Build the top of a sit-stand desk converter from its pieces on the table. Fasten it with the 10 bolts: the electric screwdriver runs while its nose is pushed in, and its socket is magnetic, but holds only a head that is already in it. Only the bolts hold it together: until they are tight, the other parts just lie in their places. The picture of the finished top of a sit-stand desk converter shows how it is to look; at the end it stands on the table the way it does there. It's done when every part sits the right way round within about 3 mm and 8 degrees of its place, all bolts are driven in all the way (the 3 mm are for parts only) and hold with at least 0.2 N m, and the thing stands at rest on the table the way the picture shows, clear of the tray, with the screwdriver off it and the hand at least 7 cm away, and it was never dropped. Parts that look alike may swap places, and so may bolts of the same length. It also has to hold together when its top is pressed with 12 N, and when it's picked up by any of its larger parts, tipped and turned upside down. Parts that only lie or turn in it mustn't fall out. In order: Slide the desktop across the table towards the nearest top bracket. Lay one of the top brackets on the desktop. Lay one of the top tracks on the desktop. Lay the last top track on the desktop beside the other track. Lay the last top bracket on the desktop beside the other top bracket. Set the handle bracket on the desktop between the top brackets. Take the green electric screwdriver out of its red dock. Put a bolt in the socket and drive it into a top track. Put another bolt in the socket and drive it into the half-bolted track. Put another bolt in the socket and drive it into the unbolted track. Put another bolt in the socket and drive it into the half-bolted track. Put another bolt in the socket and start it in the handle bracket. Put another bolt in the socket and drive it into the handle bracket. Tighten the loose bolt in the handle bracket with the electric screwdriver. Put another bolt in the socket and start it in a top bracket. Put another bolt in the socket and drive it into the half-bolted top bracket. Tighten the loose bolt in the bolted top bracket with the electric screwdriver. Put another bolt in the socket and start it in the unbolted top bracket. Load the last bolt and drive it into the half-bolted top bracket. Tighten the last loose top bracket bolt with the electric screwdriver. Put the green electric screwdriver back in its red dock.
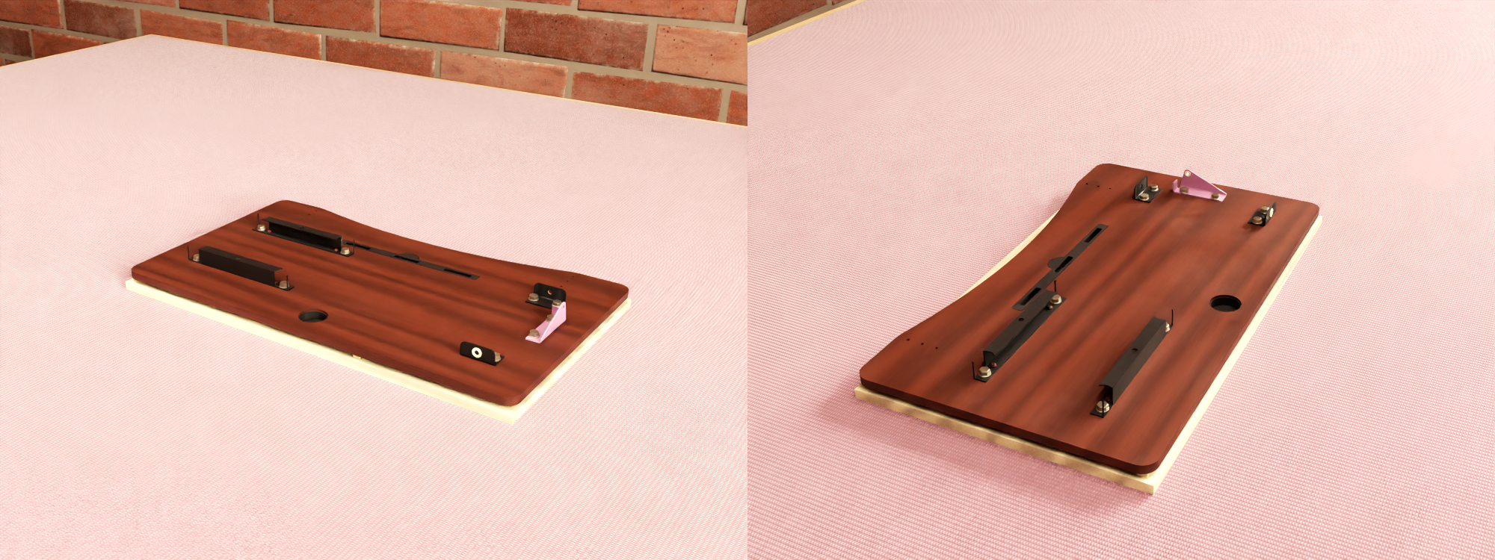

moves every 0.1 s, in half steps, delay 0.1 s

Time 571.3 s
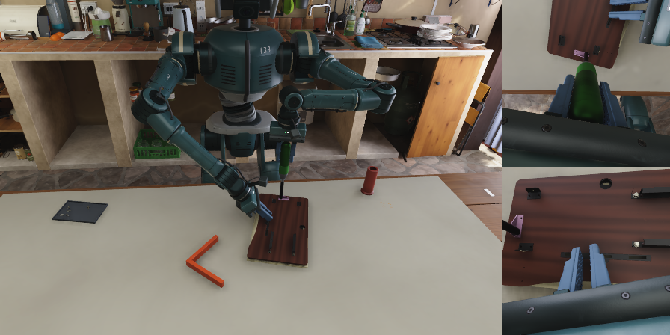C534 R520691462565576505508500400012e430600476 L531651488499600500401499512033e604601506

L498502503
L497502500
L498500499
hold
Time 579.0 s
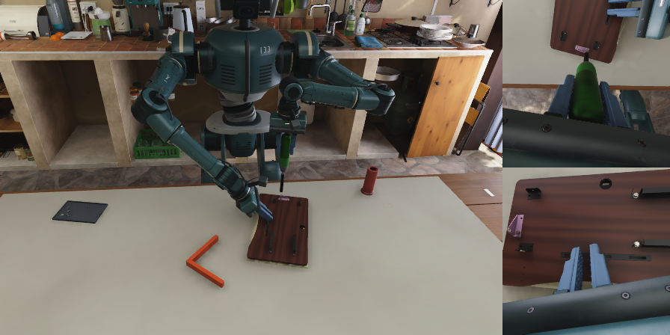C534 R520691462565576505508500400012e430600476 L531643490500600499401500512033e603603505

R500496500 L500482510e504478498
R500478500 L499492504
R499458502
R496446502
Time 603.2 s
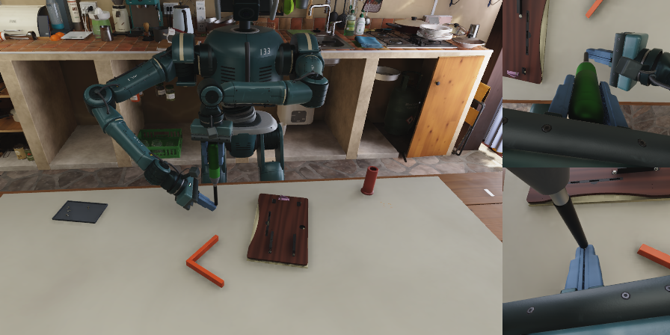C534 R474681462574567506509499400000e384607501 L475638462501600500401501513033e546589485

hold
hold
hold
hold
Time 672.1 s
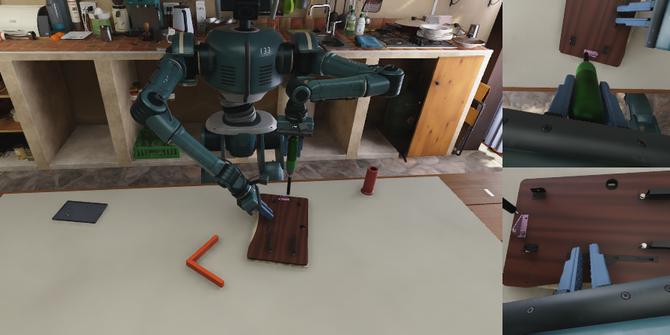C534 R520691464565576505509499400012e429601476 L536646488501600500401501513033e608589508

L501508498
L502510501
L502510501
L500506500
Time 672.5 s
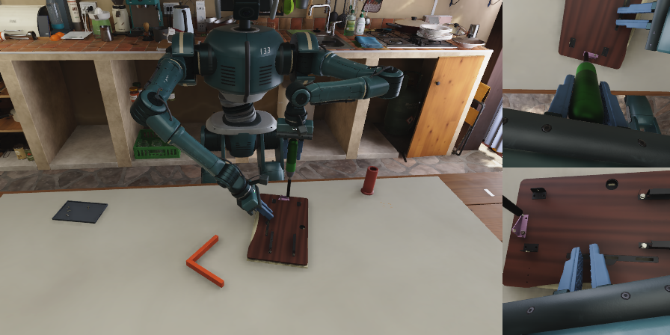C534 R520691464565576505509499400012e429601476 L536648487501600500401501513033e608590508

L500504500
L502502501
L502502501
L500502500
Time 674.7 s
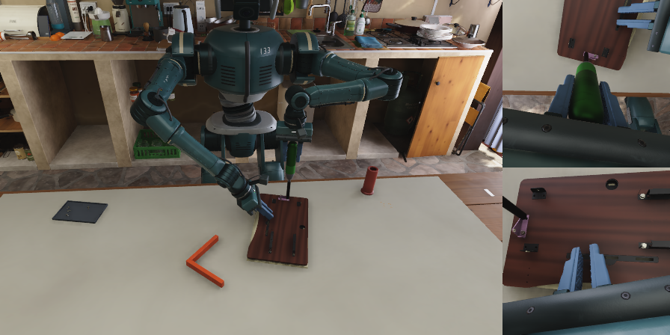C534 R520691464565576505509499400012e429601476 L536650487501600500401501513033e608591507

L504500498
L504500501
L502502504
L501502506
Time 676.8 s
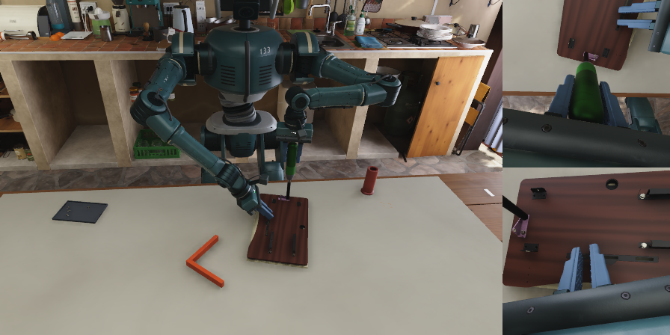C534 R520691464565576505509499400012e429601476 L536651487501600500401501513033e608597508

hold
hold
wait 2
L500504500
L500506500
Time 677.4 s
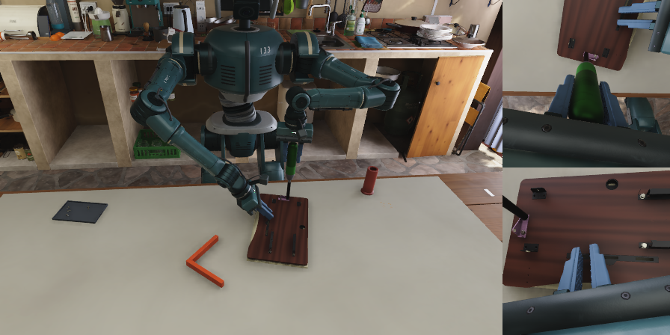C534 R520691464565576505509499400012e429601476 L536651487500600499401500513033e608600509

L500508500
L500508500
hold
L500508500
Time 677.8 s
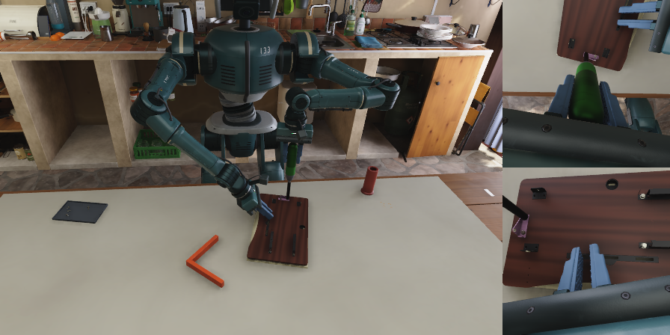C534 R520691464565576505509499400012e429601476 L536651487500600499401500513033e608600509

hold
L500508500
L500508500
L500508500
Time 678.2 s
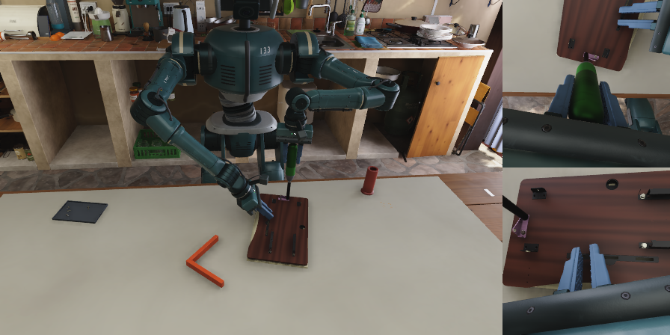C534 R520691464565576505509499400012e429601476 L536652487500600499401500513033e608600509

L500510500
hold
hold
hold
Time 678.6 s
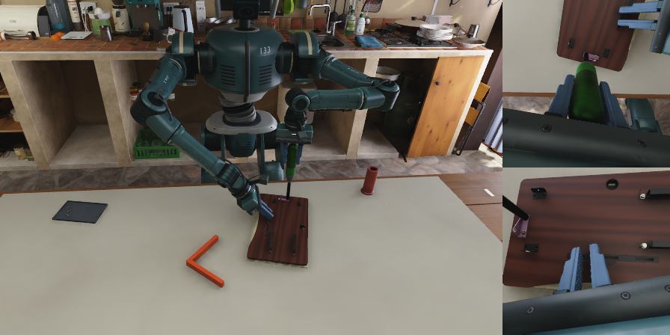C534 R520691464565576505509499400012e429601476 L536652487500600499401501513033e608601509

hold
L500510500
hold
hold
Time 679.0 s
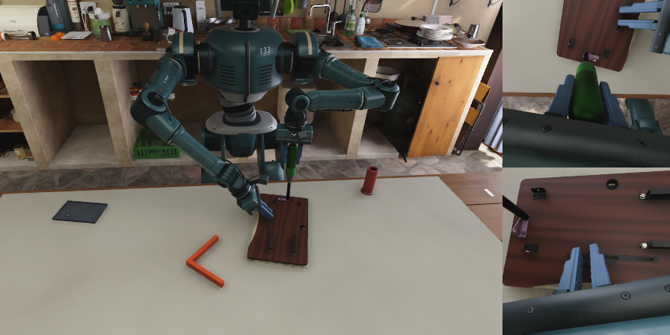C534 R520691464565576505509499400012e429601476 L536652487500600499401501513033e608601509

hold
hold
hold
L500510500
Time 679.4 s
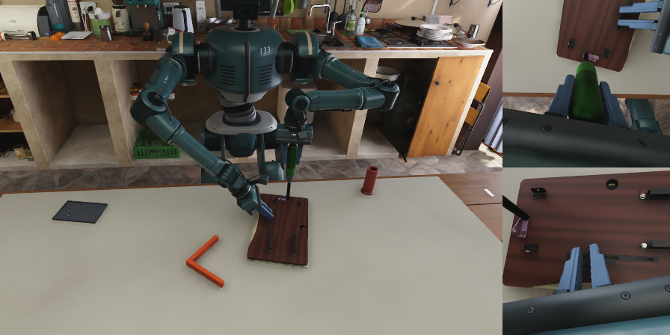C534 R520691464565576505509499400012e429601476 L536653487500600499401501513033e608601509

hold
hold
hold
hold
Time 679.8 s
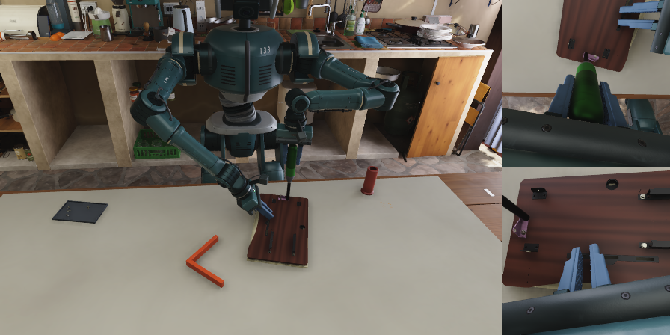C534 R520691464565576505509499400012e429601476 L536653487500600499401501513033e608601509

L500510500
hold
hold
hold
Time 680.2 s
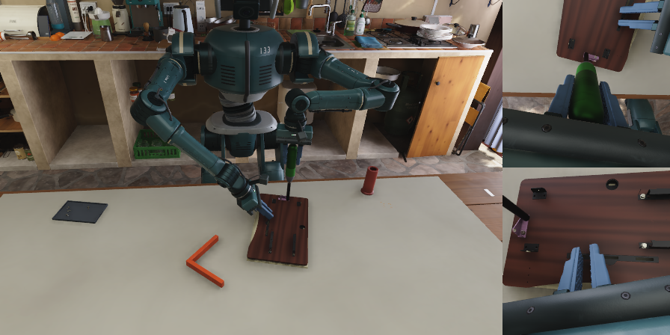C534 R520691464565576505509499400012e429601476 L536653487500600499401501513033e608601509

hold
hold
Le491572513
hold
hold
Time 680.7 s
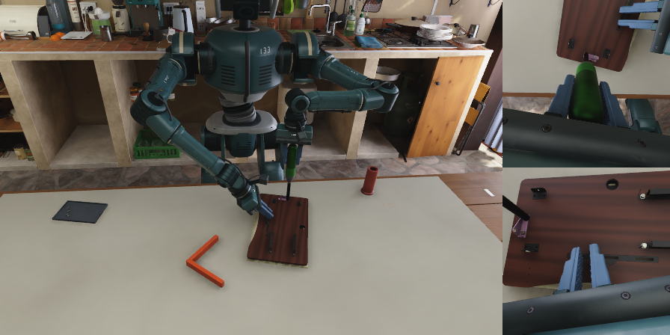C534 R520691464565576505509499400012e429601476 L536653487501600499401501513033e607606510

hold
hold
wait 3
R500504500 L500504500
R500506500 L498496499
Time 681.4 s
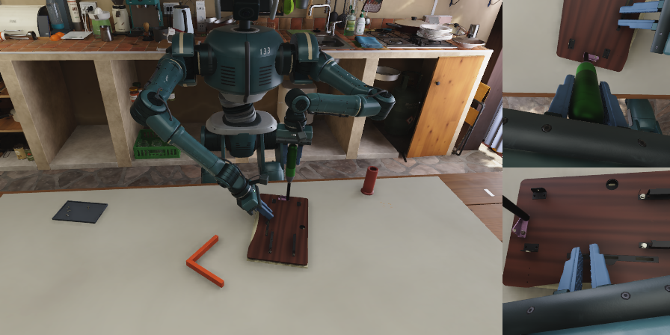C534 R520691464565576505509499400012e429601476 L536653487501600499401501513033e607609510

R500506500 L498490499
L498486499
L497474500
L496466502e499474492
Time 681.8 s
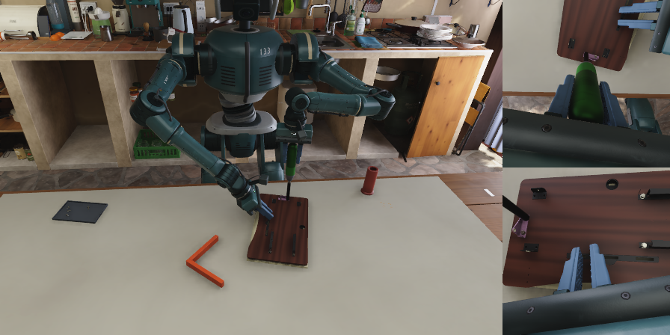C534 R520691464565576505509499400012e428601476 L536651487501600499401501513033e607609510

L488476503e495468486
L478492504
L475502504
L479504505
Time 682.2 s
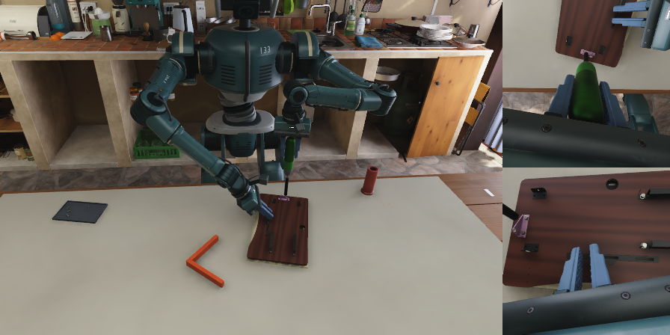C534 R520691464565576505509499400012e428601476 L533647488500600499401500513033e604605506

L486500502
hold
hold
hold
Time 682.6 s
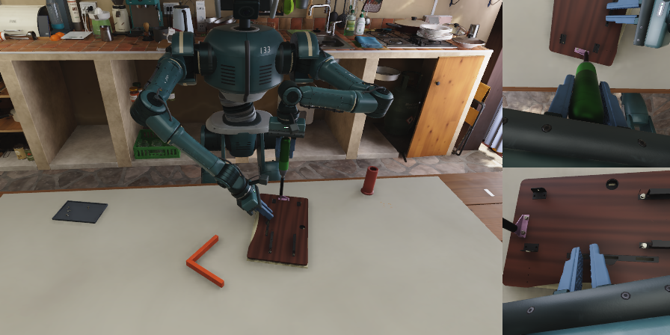C534 R520691464565576505509499400012e428601476 L530647489500600499401500513033e603605505

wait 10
L501502498
L501506498
L500510500
L498510499
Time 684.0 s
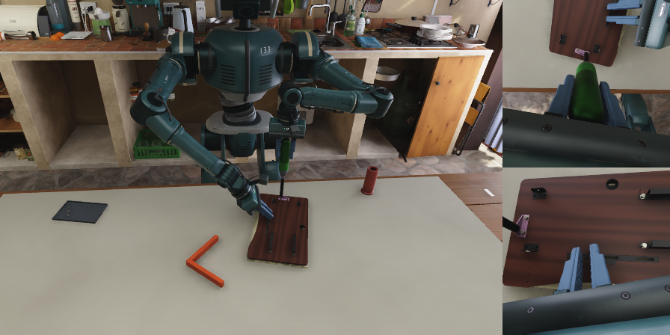C534 R520691464565576505509499400012e428601476 L531649489500600499401500513033e603606506

L498510499
L500508500
L500506500
L500506500
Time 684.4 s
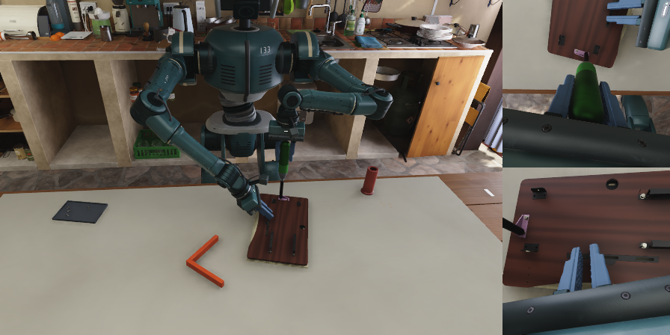C534 R520691464565576505509499400012e428601476 L530650488500600499401500513033e603607506

L500504500
R500500500 L500498500
hold
hold
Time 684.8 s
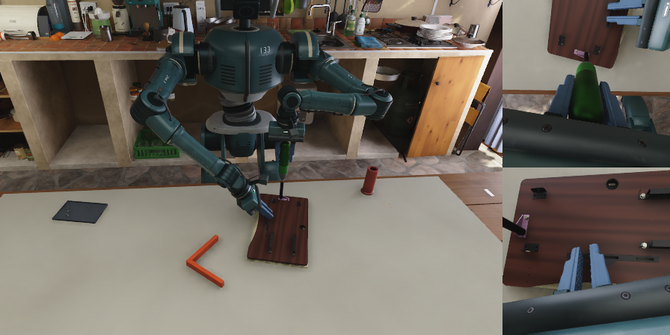C534 R520691464565576505509499400012e429601476 L530651488500600499401500513033e603607506

hold
hold
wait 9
L500500500
hold
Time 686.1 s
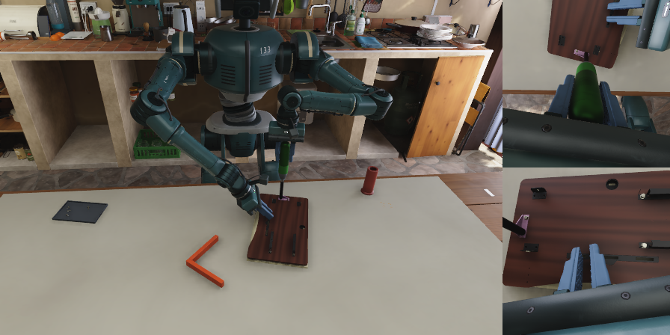C534 R520691464565576505509499400012e429601476 L530651488500600499401500513033e603607506

L501502498
L502502501
hold
L500502503
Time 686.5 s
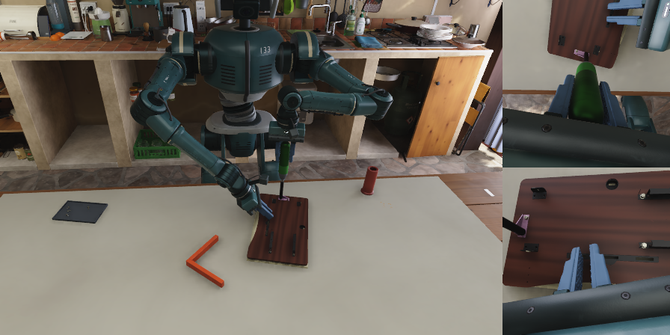C534 R520691464565576505509499400012e429601476 L531651488500600499401500513033e603607506

L499502504
L498502503
L497500500503500500500
L497500498
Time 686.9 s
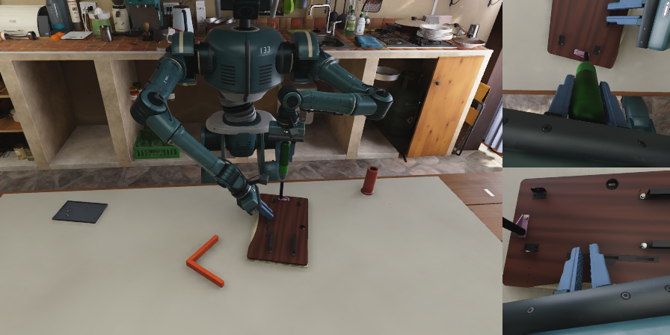C534 R520691464565576505509499400012e429601476 L530651489500600498401500513033e603607506

L500500497
L501500498
L503502500
L503500502
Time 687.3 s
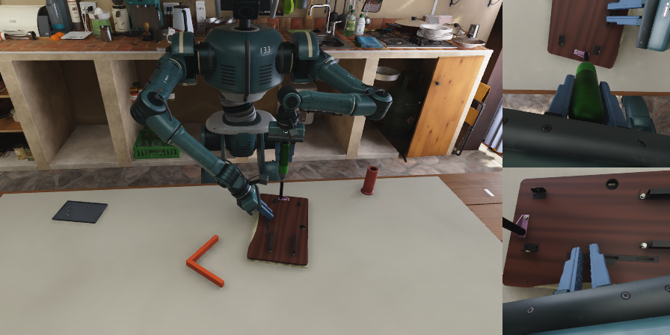C534 R520691464565576505509499400012e429601476 L530651488501600500401501513033e602607506

hold
L500500503
L499502502
hold
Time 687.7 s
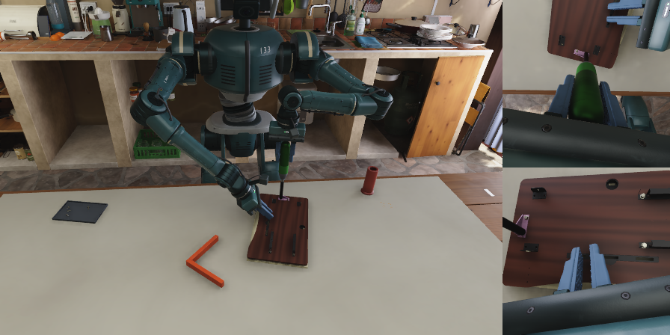C534 R520691464565576505509499400012e429601476 L531651488500600499401500512033e603607506

hold
hold
hold
hold
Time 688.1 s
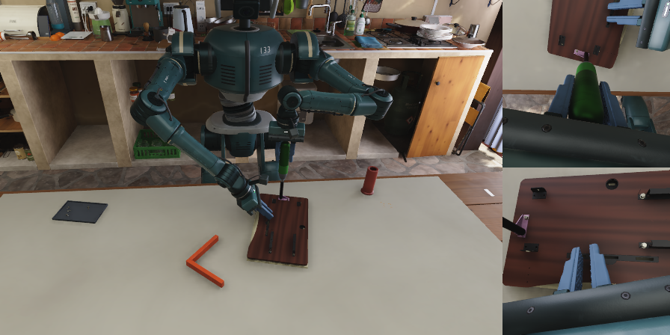C534 R520691464565576505509499400012e429601476 L530651488500600499401500513033e603607506

Le494528505
hold
hold
hold
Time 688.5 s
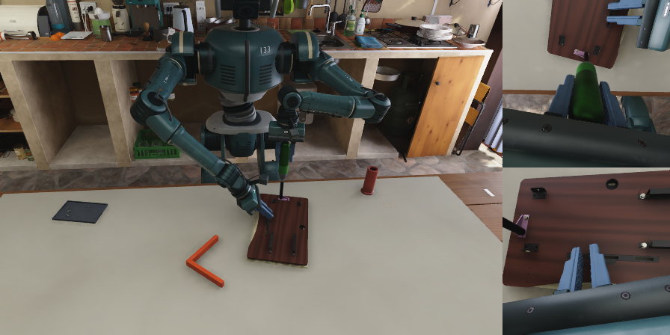C534 R520691464565576505509499400012e429601476 L530651488500600499401500513033e602610507

hold
hold
hold
hold
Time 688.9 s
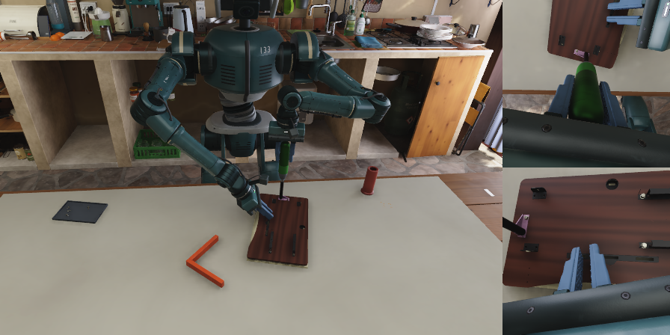C534 R520691464565576505509499400012e429601476 L530651488500600499401500513033e602610507

L500506500
L500508500
hold
L499506502
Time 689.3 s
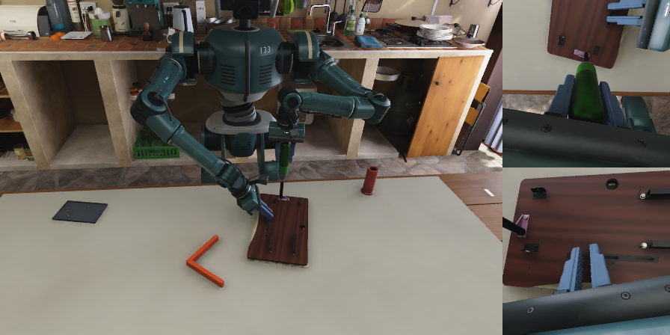C534 R520691464565576505509499400012e429601476 L530651488500600499401500512033e602611507

L499506502
L500508500
hold
L502508501
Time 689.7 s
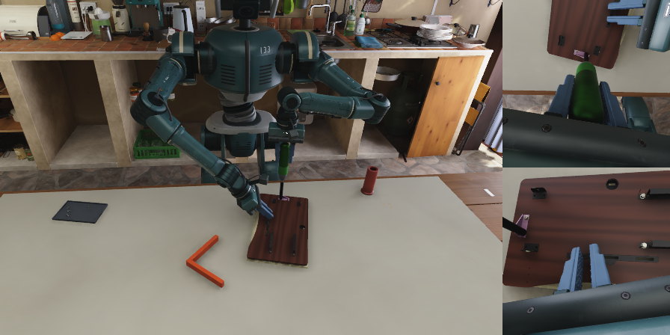C534 R520691464565576505509499400012e429601476 L530652488500600499401501513033e602611507

hold
L500508500
L500508500
hold
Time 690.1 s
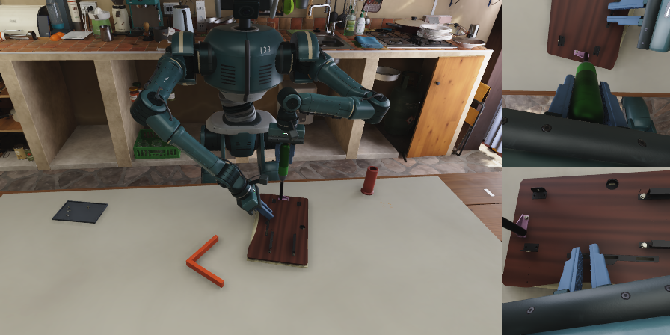C534 R520691464565576505509499400012e429601476 L530652488500600499401500512033e602611507

L500508503
hold
L500510500
hold
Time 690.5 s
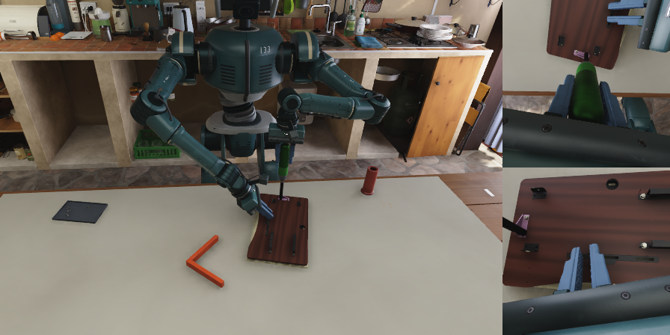C534 R520691464565576505509499400012e429601476 L530653489500600499401500512033e602611507

hold
hold
hold
hold
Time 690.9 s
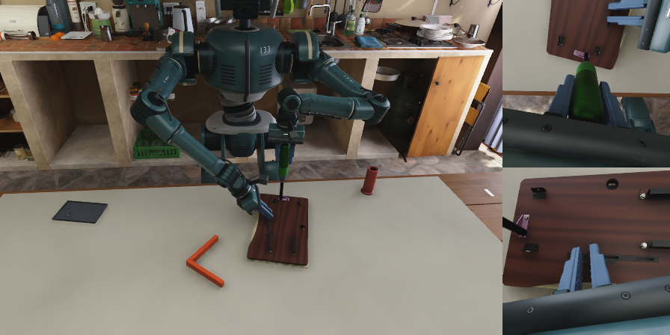C534 R520691464565576505509499400012e429601476 L530653488500600499401501512033e602611507

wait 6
Le496528509
hold
hold
hold
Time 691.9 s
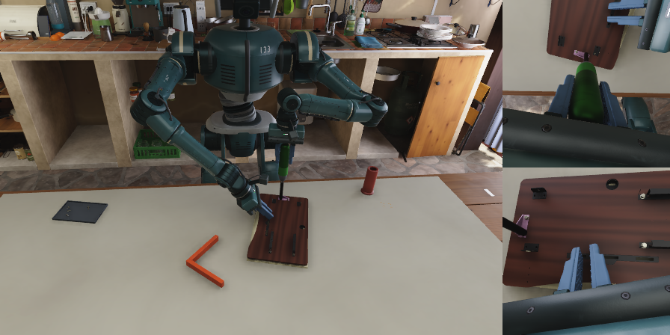C534 R520691464565576505509499400012e429601476 L530653488500600499401500513033e601614508

hold
hold
hold
hold
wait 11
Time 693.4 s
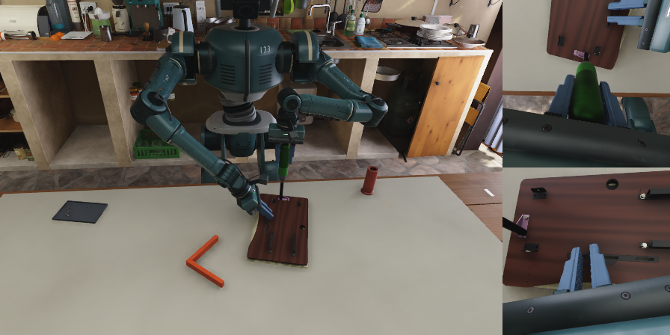C534 R520691464565576505509499400012e429601476 L530653488500600499401500513033e601614508

hold
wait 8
R500504500 L502502501e503494500
R502506501 L502494501e505484496
L502490501e506478495
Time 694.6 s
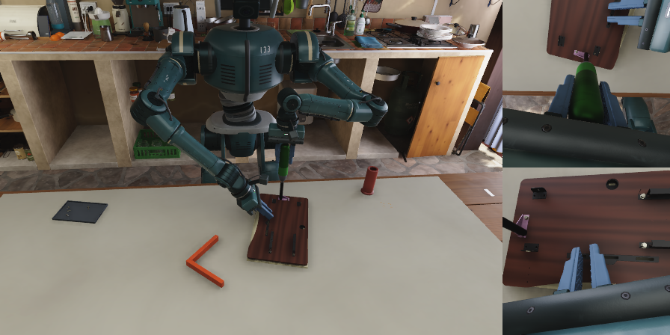C534 R520691464565576505509499400012e429601476 L530652488500600499401500513033e601614508

L502486501e505476494
L502472501e505464489
L503462502e505456489
L516456509
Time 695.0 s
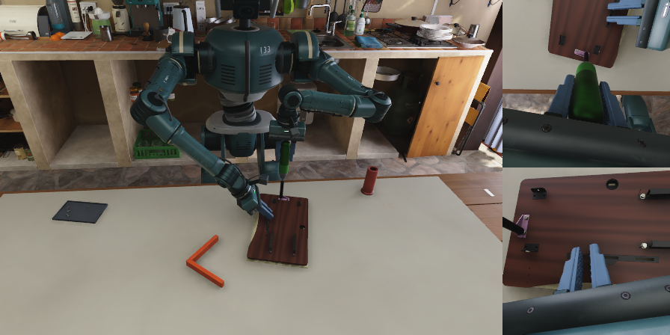C534 R520691464565576505509499400012e429601476 L531649488500600499401500512033e602608506

R502502501 L529454514e529456514
R500488500 L529462514e530456517
R500468500 L522474511
R496452499 L510486507
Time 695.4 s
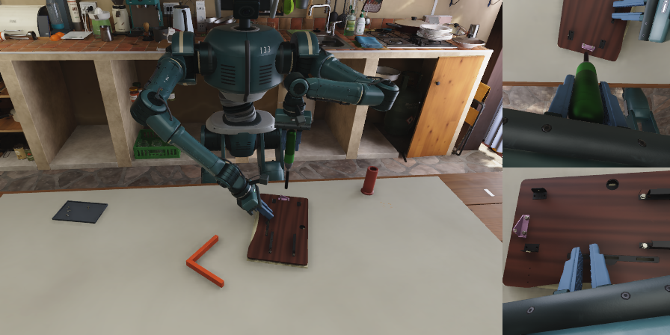C534 R520690465565576505509499400012e429600476 L535641491500600500401500512033e607599508

R486452499503502500500
R461466499511512505500 L500498500
R433482501519522508500
R409496506525528510500
